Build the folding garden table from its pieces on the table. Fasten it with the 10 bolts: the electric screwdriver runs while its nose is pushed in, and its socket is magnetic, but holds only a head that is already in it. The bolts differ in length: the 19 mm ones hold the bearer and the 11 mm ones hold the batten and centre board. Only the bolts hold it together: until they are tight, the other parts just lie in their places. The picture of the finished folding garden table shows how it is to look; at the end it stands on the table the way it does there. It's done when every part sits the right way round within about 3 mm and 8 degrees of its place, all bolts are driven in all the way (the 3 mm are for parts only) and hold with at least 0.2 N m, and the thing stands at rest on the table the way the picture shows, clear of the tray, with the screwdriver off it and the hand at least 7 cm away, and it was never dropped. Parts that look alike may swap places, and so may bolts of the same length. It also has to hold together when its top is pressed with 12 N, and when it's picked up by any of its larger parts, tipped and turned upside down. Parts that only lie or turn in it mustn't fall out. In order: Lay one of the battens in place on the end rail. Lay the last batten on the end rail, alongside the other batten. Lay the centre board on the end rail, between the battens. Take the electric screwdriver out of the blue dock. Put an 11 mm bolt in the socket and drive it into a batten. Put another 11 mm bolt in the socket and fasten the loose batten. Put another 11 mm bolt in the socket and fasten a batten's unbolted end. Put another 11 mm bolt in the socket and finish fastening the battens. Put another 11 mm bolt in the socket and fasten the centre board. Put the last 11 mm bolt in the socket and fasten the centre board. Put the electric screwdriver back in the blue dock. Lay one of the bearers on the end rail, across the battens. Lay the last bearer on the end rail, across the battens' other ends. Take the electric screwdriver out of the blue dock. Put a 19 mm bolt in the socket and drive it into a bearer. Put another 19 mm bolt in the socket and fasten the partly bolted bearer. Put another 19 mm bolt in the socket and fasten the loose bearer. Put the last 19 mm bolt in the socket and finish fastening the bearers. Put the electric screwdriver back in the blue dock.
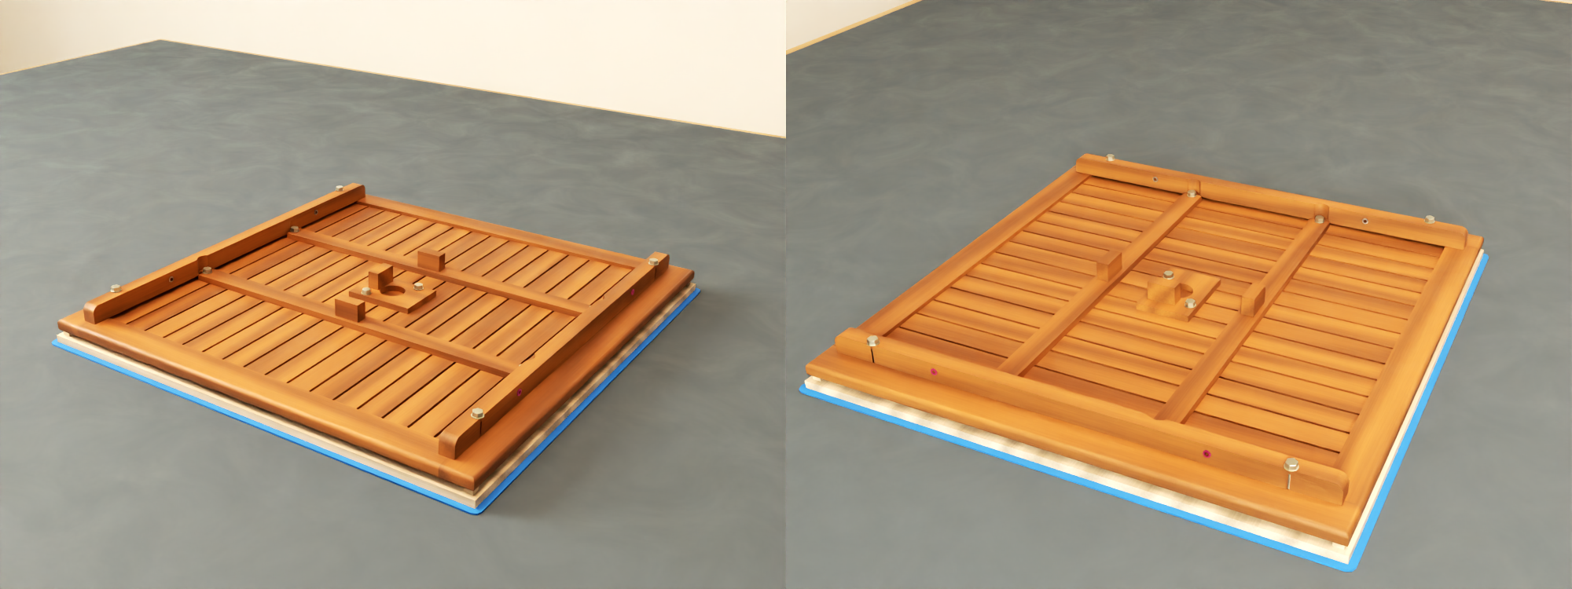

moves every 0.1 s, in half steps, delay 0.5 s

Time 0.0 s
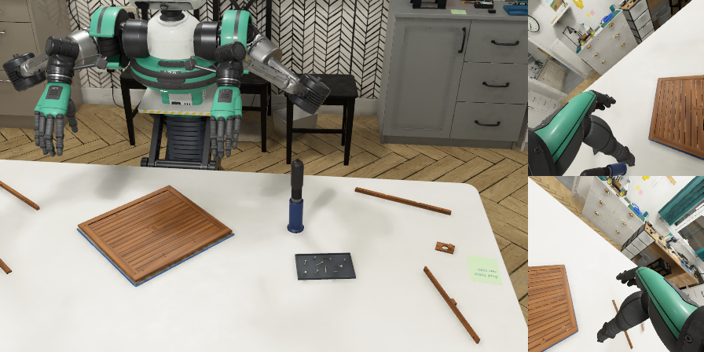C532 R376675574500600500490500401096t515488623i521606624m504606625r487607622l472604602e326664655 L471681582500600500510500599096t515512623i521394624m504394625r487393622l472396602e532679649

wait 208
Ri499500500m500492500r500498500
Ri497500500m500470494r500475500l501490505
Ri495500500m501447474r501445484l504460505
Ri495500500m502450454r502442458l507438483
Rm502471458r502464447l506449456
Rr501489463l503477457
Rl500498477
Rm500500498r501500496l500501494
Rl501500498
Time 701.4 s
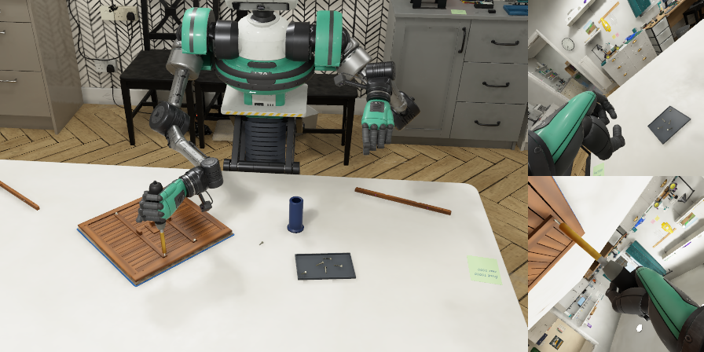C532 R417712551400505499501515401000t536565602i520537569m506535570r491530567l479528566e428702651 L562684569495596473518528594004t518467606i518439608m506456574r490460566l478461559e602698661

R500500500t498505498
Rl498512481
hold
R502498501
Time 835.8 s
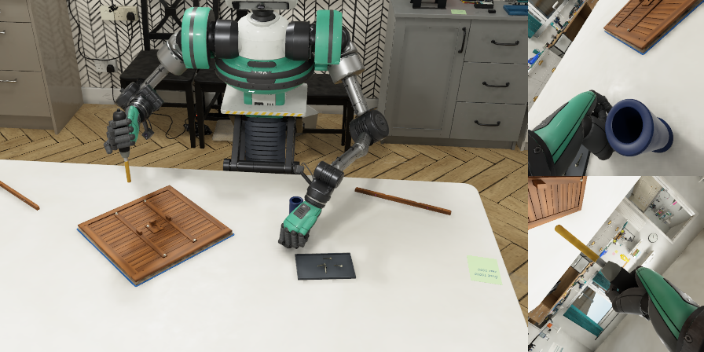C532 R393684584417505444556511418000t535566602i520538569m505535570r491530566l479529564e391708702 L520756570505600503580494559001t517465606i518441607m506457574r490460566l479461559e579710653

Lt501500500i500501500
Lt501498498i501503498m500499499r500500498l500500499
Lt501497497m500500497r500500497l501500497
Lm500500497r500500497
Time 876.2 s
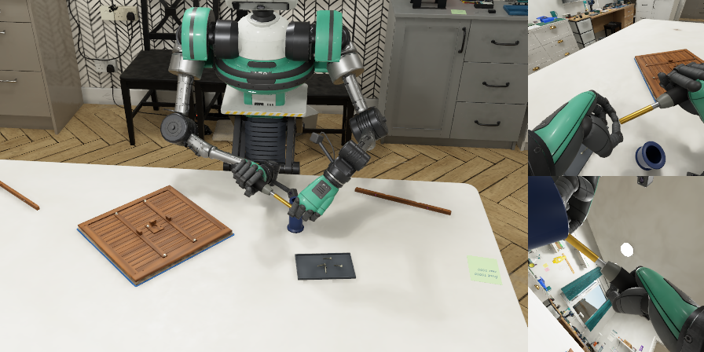C532 R481719578440518422517408466000t535565602i520538569m505535570r491530566l479529564e432717666 L519727568466587535561492579000t518461606i519448608m506456564r490457557l478458551e577705647

Rt499504497
hold
hold
hold
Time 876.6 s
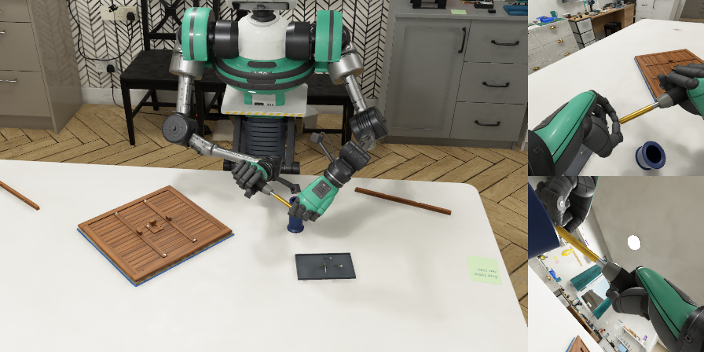C532 R481720579440527425511410459000t535565602i520538569m505535570r491530566l478529563e433718667 L520727568466587535561492579000t518461606i519448608m506456564r490457557l478458551e577705647

L499500502
hold
hold
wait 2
Rr499511488
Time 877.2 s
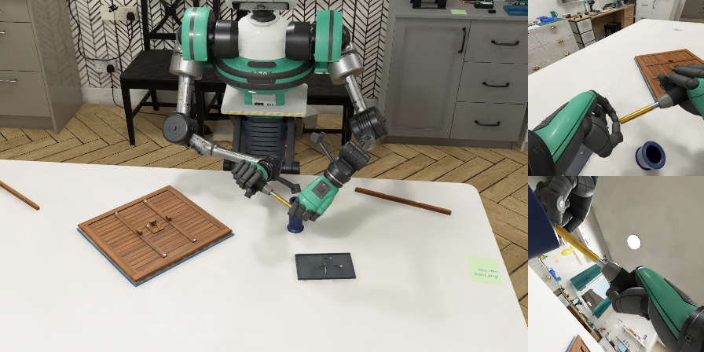C532 R481720579439527425510410458000t535565602i520538569m506535570r491530566l478529563e433718667 L520727568466587535561492579000t518461606i519448608m506456564r490457557l478458551e577705647

Rm500508487
Rt499503498
hold
hold
hold
hold
Rl500512483
Rr499511489
hold
hold
hold
hold
Rt498503499l499512484
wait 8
Rt499504497m499508487
hold
hold
hold
Rr499511490
Rm500508487
hold
hold
hold
Rm501508487
hold
hold
hold
hold
Rr499511489
Rt498503498
hold
hold
hold
Rl500512485
hold
Rm500508487
hold
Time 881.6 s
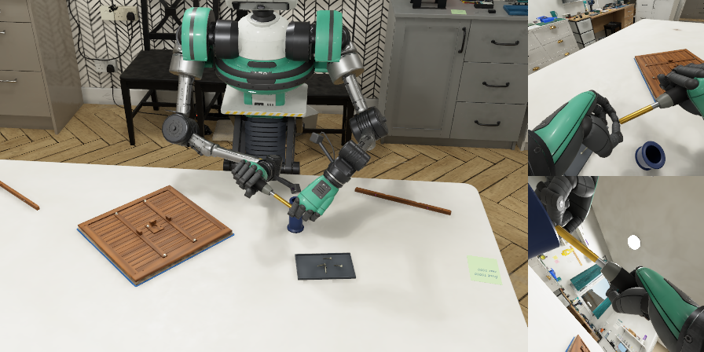C532 R481720579439527425511410458000t535565601i520538569m506535570r491530566l479529564e433718667 L519727568466587535561492579000t517461606i519448608m506456564r490457557l478458551e577705647

hold
Rl499512484
Rt499503499 Lt500499499i500502498
Lt500499500i500501500
Lt500501500i500499500
Lt500502500i500498500
Lt500503500i500497500
Lt500503500i500497500
Lt500506501i499493500m500501503r500501502l500501501
Rt499504497 Lt500504500m500500506r500503504l501502505
Lt500502500m500501507r500502506l500501504
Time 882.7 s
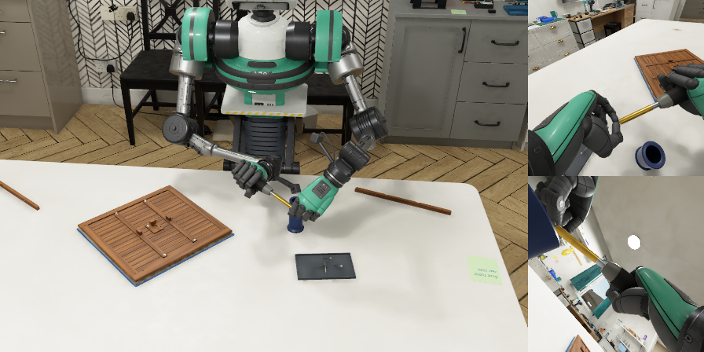C532 R481720579439527425511410458000t535565602i520538569m506535570r491530566l479529564e433718667 L519727568466587535561492579000t517461606i519448608m506456564r490457557l478458551e577705647

Lm500500506r500501505l500501502
Lm500500502r500500504l500500502
Lm500500502
R499498502m499508487 Lm500500502r500500502
